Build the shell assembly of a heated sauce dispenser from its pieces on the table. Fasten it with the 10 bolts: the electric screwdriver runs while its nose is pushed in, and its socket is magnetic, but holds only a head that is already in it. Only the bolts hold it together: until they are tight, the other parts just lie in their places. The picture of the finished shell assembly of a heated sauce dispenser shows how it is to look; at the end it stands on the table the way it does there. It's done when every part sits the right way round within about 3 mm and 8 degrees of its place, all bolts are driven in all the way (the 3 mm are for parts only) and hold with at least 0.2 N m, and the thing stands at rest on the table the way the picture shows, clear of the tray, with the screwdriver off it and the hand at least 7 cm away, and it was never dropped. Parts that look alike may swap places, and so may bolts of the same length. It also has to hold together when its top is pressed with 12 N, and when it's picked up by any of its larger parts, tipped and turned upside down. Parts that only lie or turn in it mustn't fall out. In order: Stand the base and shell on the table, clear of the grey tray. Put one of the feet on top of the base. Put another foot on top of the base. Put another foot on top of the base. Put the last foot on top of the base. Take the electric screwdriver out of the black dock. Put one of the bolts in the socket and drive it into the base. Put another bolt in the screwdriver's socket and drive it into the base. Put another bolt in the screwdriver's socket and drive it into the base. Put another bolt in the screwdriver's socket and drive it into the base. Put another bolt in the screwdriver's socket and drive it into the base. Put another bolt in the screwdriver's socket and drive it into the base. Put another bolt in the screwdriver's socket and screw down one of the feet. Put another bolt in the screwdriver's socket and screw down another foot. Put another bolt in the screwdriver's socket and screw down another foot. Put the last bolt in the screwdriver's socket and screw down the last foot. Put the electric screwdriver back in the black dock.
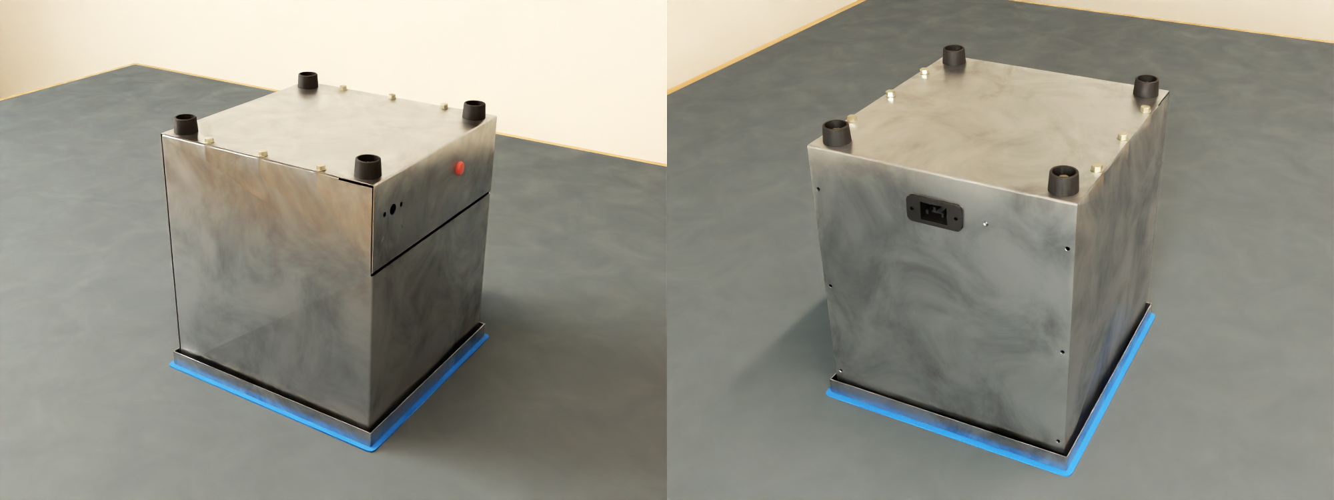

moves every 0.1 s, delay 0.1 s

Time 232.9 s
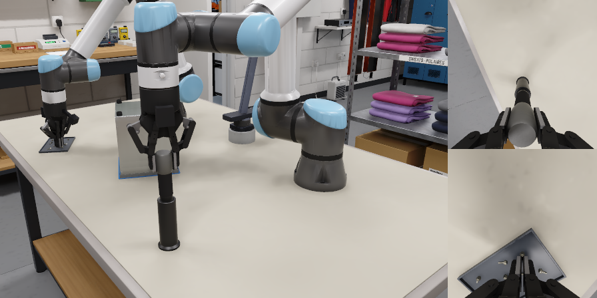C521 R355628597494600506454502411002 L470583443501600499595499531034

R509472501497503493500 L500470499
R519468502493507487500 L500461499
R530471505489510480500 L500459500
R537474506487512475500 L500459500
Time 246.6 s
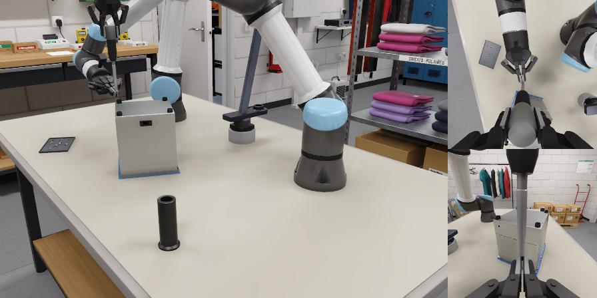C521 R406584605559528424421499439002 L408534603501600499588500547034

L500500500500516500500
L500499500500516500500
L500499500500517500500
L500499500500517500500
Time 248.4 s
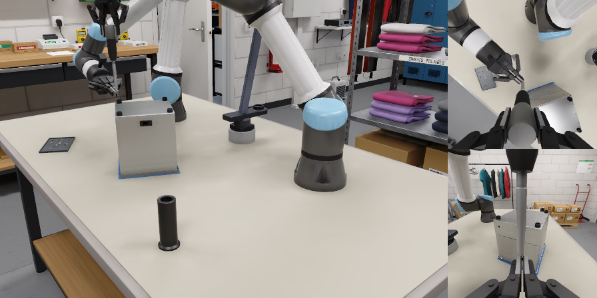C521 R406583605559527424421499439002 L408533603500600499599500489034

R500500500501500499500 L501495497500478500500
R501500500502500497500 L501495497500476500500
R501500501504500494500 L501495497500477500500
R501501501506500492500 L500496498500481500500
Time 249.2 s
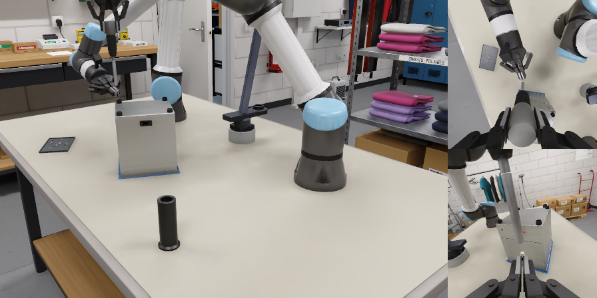C521 R407584606563527428423520440002 L408530601501600499592500540034

R501500500505500494500
R500500500503500496500
hold
hold
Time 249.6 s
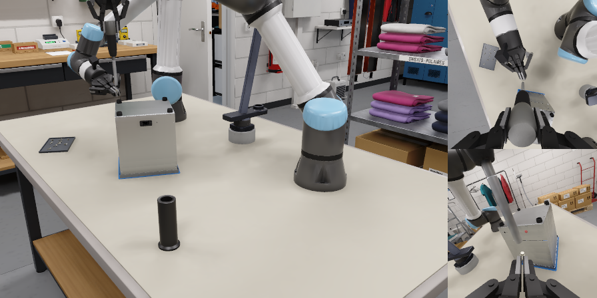C521 R407583606566526430425533442002 L408530601501600499591500541034

hold
L500499500
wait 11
L500500502
L499502504
L499504504
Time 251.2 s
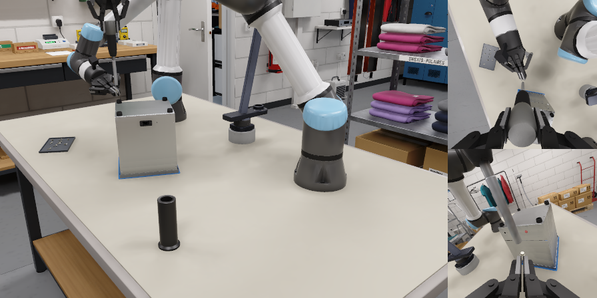C521 R407583606566526430425533442002 L408530601501600499591500541034

L499505503
L500504502
L500503501
L500502500
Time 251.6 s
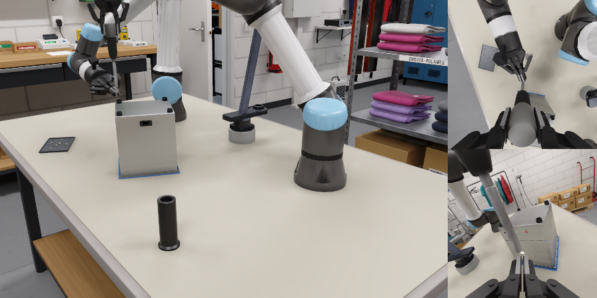C521 R407583606566526430425533442002 L408532603501600499591500541034

L500503499
L500502499
L500501500
L500500500
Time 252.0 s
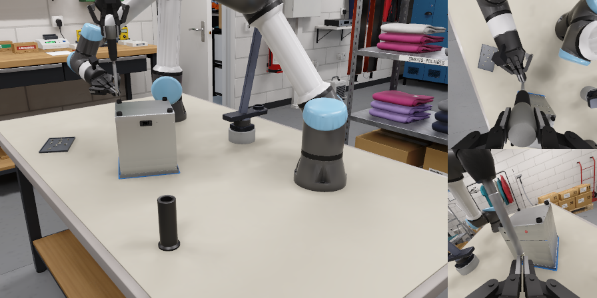C521 R407583606566526430425533442002 L408534603501600499591500541034

L499501499
hold
L499500499
L499500499
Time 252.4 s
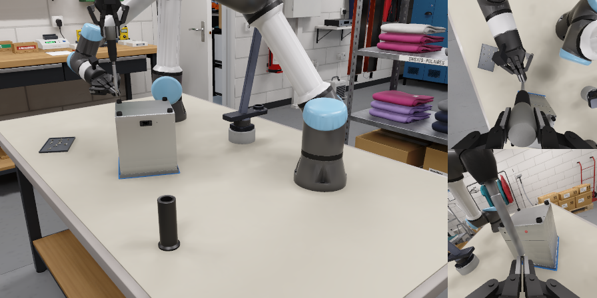C521 R407583606566526430425533442002 L408534602501600499591500541034

L498500499
L498500499
hold
R500499500498500502500 L499500499
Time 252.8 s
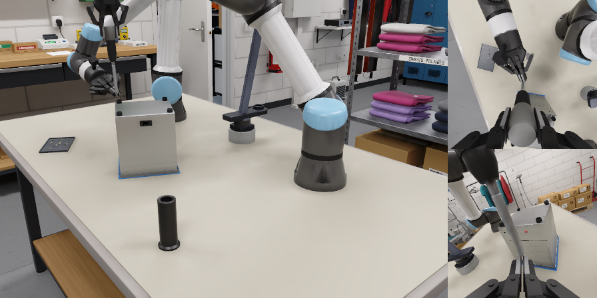C521 R407583606566526430425533442002 L407534602501600500591499541034

R500500500494500507500
R499500500491500511500
R499500499491500512500
R499500499491500512500 L500500500
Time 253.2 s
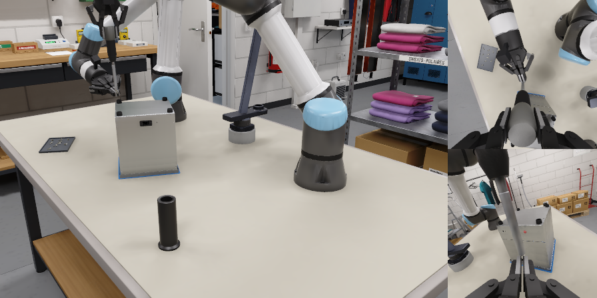C521 R407584606563527427423522440002 L407534602502600500591498541034

R499499499490500512500 L500500501
R499499500492500510500 L500500501499504501500
L500500501499511501500
L500500501500515501500
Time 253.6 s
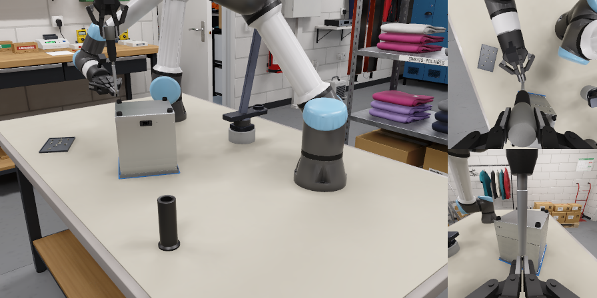C521 R407584605559528424421500439002 L407534602501600500592499538034

L500500500500517501500
L499500500500517500500
L499500500500517500500
L500500500500517501500
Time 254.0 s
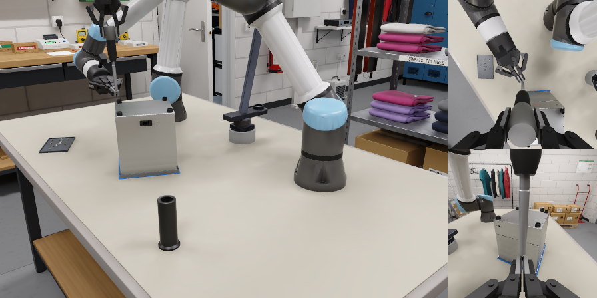C521 R407584605558528424421499439002 L407534602501600500599499515034

L500500501500517501500
L500500501499517501500
L499500500500516500500
L500499500500516500500
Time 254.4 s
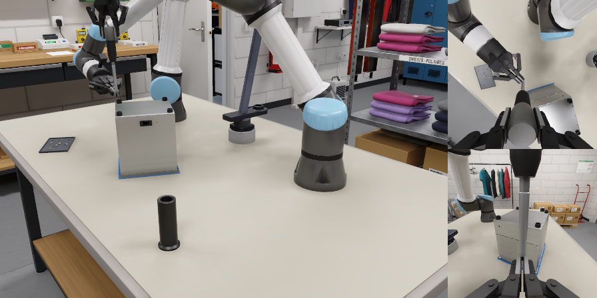C521 R407584605558528424421499439002 L407534603501600499599499489034

L500499500500517500500
R500500500 L500499500500517501500
L500500500500517501500
L500500500499513500500
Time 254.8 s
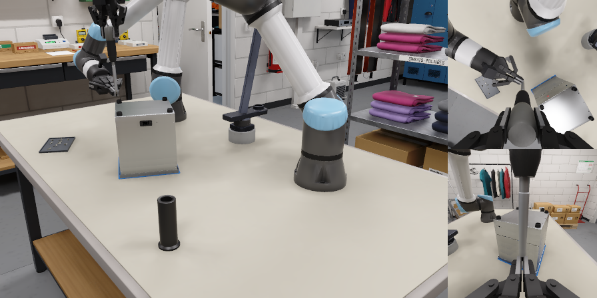C521 R407584605558527424421499439002 L407534603500600499593499464034

R500500500 L500500500499506500500
hold
L500499500
hold
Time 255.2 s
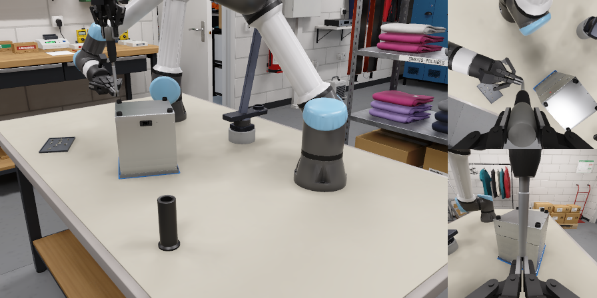C521 R407584605559527424421499439002 L407535603500600499588499453034

hold
hold
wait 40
R500500500500500500514
R500500500500500500503
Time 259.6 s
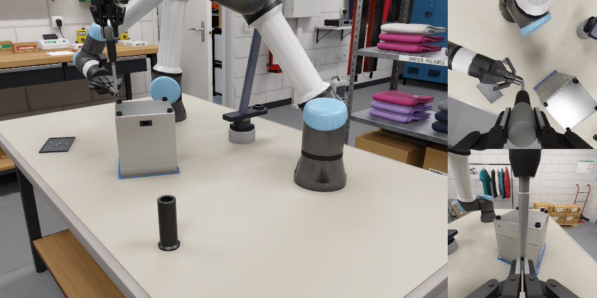C521 R407584605558527424421499439003 L407535603500600499588499453034

hold
hold
hold
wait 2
L500496500
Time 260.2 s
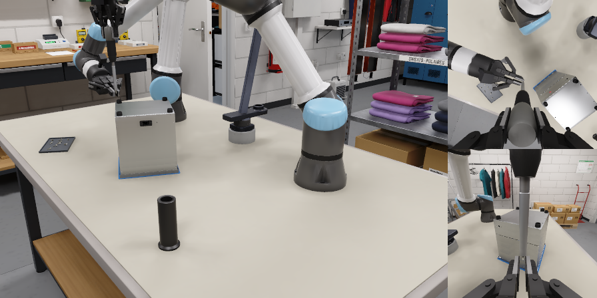C521 R407584605558527424421499439008 L407535603500600499588499453034

L500492499
R498499502 L501488493
R495498506500500500503 L504488483
R487499510501498503500 L507490471
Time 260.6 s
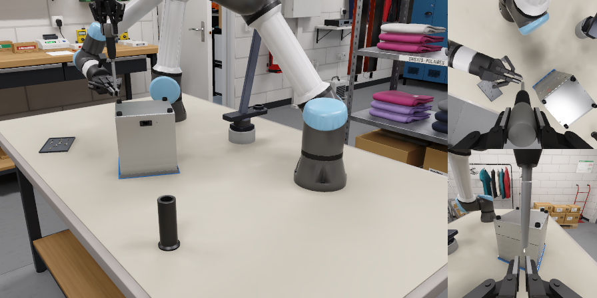C521 R406583606558527424421499439009 L407531601500600499588499453034

R479501511502495507500 L509496461
R473509504504490513500 L510499456
R469518495506485520500 L511499455
R467523489507483524500 L511498456500500501500
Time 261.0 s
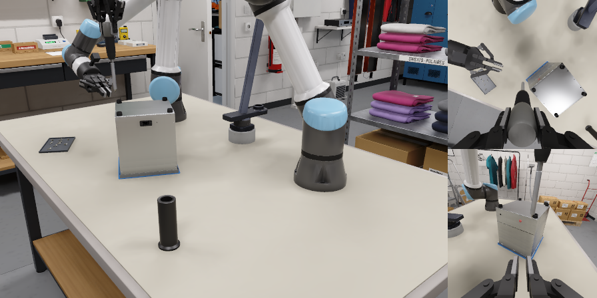C521 R396586609561539432429491431011 L411530584500600499588499453034

R465525487507482526500 L511499455
R464526487507482526500 L511499455
R464526487507483526500 L510500456
R464526487507483527500 L509501461499500500500
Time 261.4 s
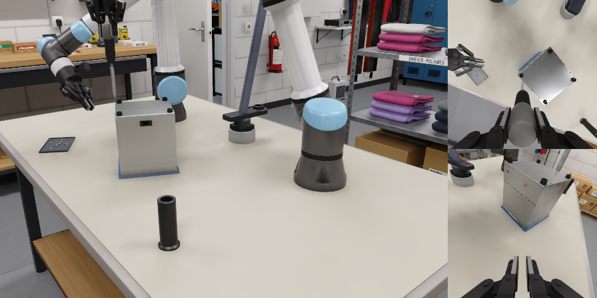C521 R381597604557568454457477413011 L416530564499600500588500453034

R464526487507483527500 L508503468
R463525487507483527500 L505505481
R463525487507482527500 L502508492
R464525487507482527500 L500507499
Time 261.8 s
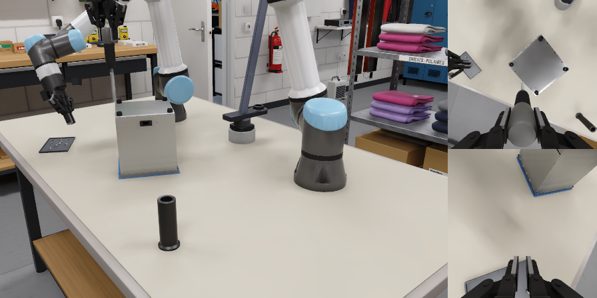C521 R365608598536590475491476403011 L419532552499600499588500453034

R464525488507483527500
R468522489506485525500
R472519490506486522500
R479513492504490517500
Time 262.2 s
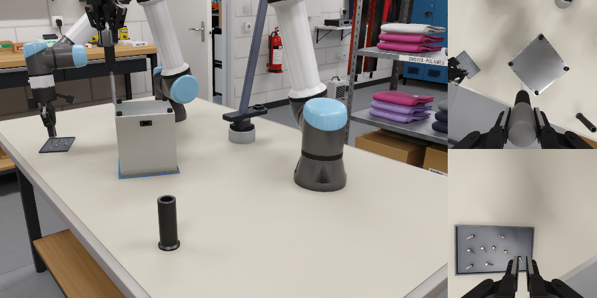C521 R350619594507599489522488403011 L419533552499600499588500453034

R486509495502494511500
R493505497501497506500
R498502499501499503500
hold
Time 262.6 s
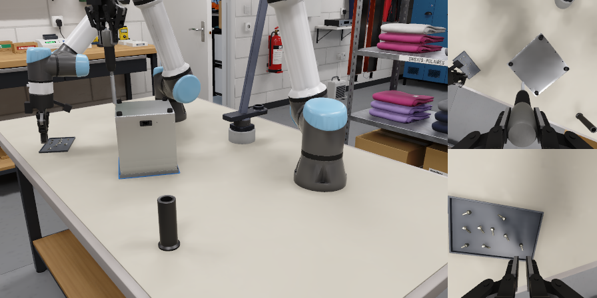C521 R345622592494600493531495405011 L419533552499600499588500453034

hold
hold
hold
hold
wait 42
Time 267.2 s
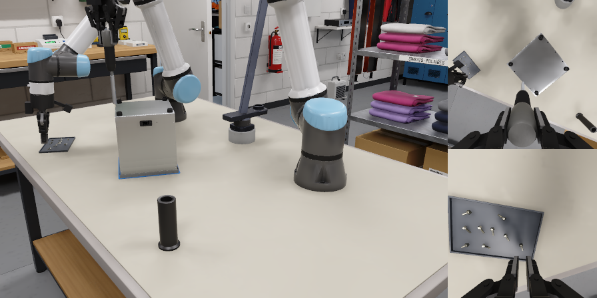C521 R345622592493600493531496405011 L419533552499600499588500453034

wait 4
R500502499501500501500 L501500503
R500504499502500501500 L501502506
R500507499504500501500 L501502504
R500508500505500502500 L501502501
R500508500504500501500 L500501500
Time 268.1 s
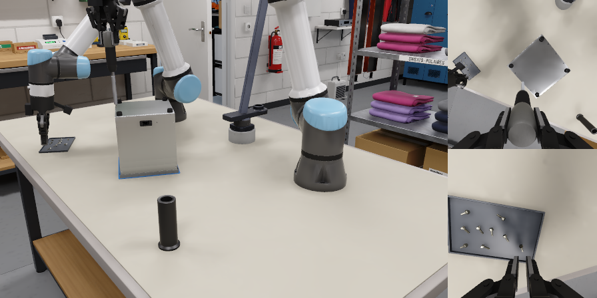C521 R345624591492600496531499405011 L419534554499600499588500453034

R500508500 L500501500
R500506500
R500503500 L500500500
R500502500
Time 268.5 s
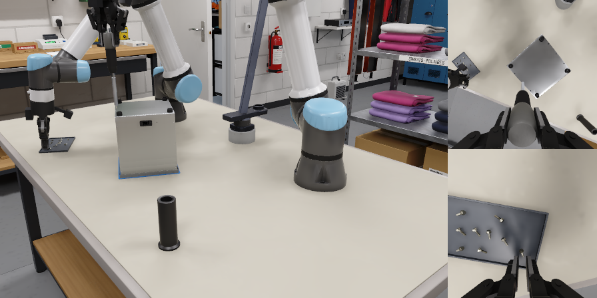C521 R345627591491600500531503405011 L419535554499600499588500453034

R500502501
R500502501
R500502500 L500500500
R500503500
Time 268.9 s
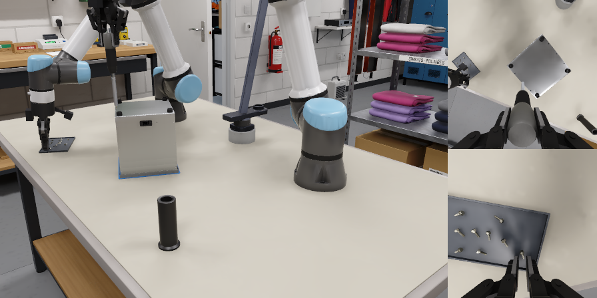C521 R345628592491600500531503405011 L419535554499600499588500453034

hold
R500502500 L500500500
R500502500500500501495 L500501500
hold
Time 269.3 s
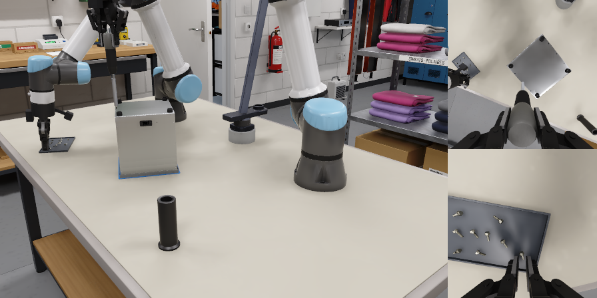C521 R345628592491600500531502405011 L419536554499600499588500453034

R500502500501500500500
hold
hold
hold
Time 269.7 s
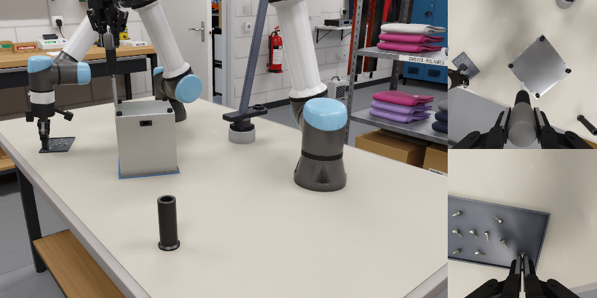C521 R345628591491600500531503405002 L419536554499600499588500453034

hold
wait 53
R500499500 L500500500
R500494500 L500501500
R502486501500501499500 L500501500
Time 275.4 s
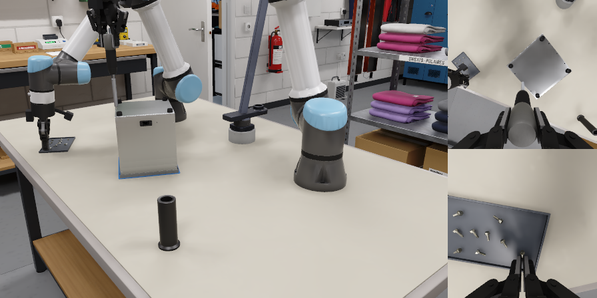C521 R345628591491600501531503405002 L419536554499600499588500453034

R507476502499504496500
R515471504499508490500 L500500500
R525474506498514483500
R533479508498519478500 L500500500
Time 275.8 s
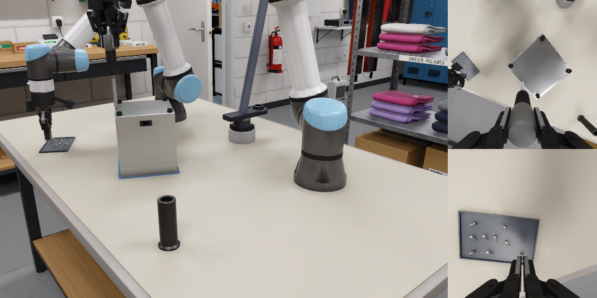C521 R350618593501600499523499403002 L419537554499600499588500453034

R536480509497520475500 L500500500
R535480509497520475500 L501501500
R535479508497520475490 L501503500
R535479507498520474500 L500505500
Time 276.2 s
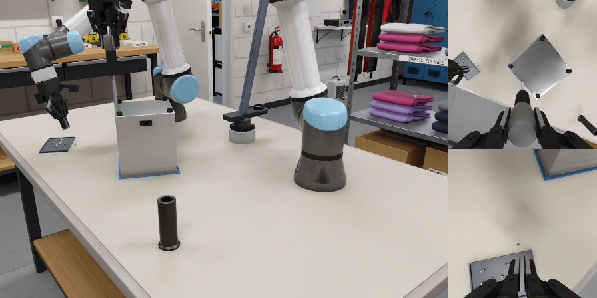C521 R365609596533594490491492401005 L419537554499600499588500453034

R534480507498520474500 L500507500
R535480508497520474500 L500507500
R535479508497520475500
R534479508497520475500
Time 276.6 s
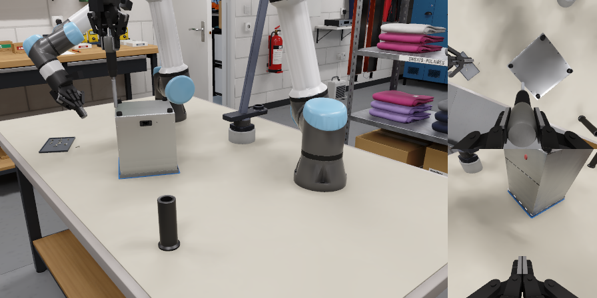C521 R381600600559576472460498408000 L419538554499600499588501453034

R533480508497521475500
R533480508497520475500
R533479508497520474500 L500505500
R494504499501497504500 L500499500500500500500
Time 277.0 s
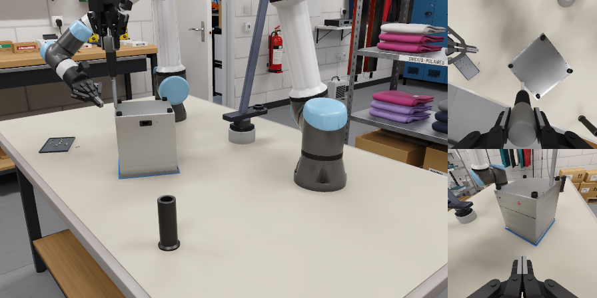C521 R395591603570551450436513424000 L419538554499600499588501453034

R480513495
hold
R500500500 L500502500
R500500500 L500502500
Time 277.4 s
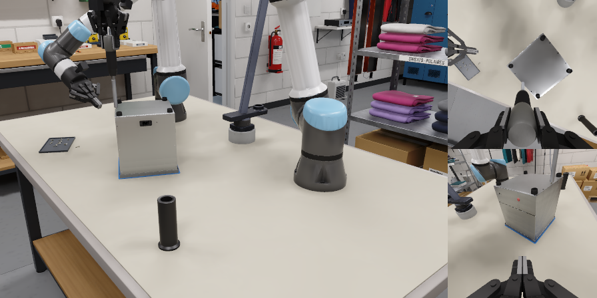C521 R392593602568557455440509421000 L419537554498600499588501453034

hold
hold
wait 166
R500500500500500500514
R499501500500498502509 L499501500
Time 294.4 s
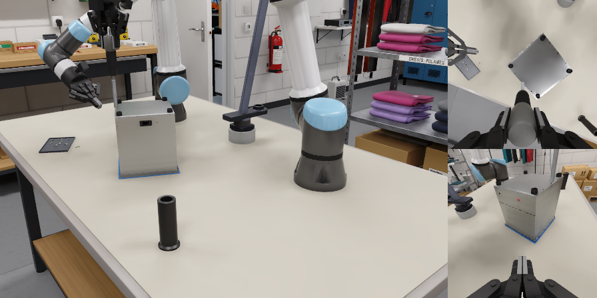C521 R392593602568557455440509421000 L419537554498600499588501453034

R497504500500496504500 L499500500500500499500
R494508499500493508500
R490513498501488513500 L500502500
R487517498502483519500
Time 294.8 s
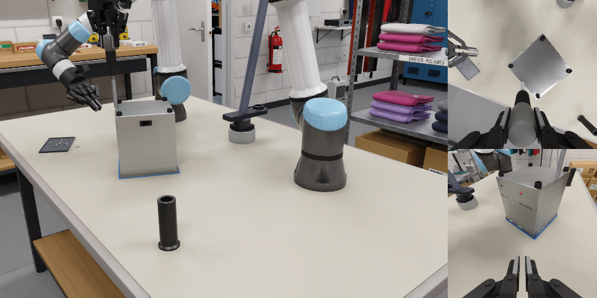C521 R390596602566563461446504416008 L419537554499600499588500453034

R484521498502480523500
R483522498502479524500 L500502500
R482522497502478525500 L500503500
R482522497502478526500 L500504500
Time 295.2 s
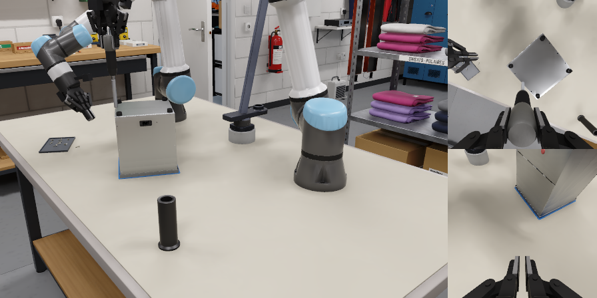C521 R383605601551584481475493403008 L419537554499600499588500453034

R482523497502478526500 L500505500
R482523497502479525500 L500507500
R481522497502478526500 L500508500
R482520497502480524500 L500507500
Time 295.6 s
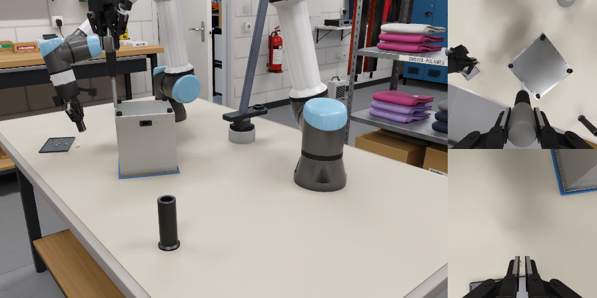C521 R375615600521598496510493401008 L419538554499600498588500453034

R485518497502483521500 L500508500
R489513498501487516500
R493509499500491511500
R496504500500495507500
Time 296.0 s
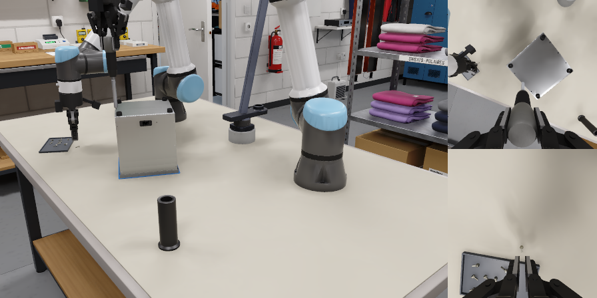C521 R369622599495600500534501406008 L419538554499600498588500453034

hold
hold
hold
R500501500
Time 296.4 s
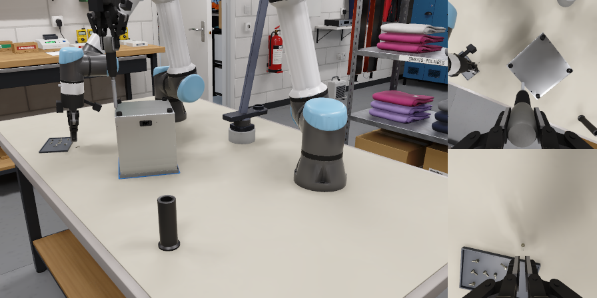C521 R368623599491600499537503407008 L419538554499600498588500453034

hold
hold
L500509500
hold
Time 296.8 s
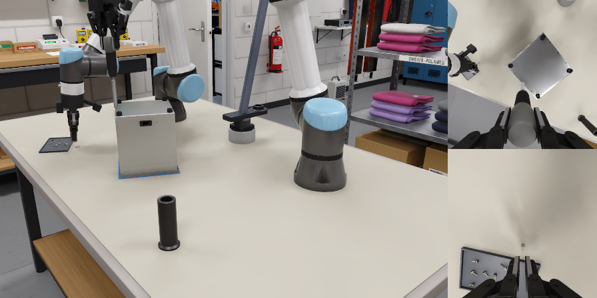C521 R368623599491600499537503407008 L419538554499600498588500453034

hold
hold
hold
hold
